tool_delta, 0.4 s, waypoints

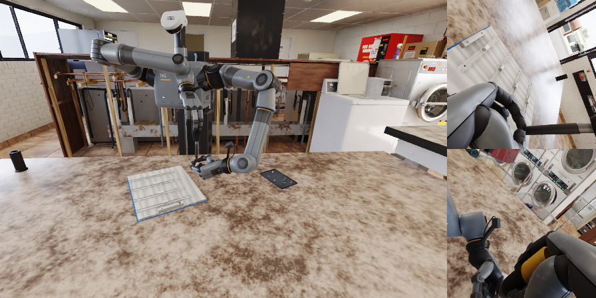R -104 233 796, 2 100 -4, 34 -4 -94, 27, tips 18 27 123, 26 70 124, 6 70 123, -14 42 56. L -108 387 794, -63 -1 78, 68 -48 55, 0, tips 17 -39 107, 24 -51 109, 6 -44 70, -13 -41 62. Base. Camera 1245, 1 38 92, 100 -2 0

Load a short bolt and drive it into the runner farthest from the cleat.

R499503489500500500485t504533487i500484495m499482493r500500500 L500500500500500500500t501498499i500502499m500500500r500500500
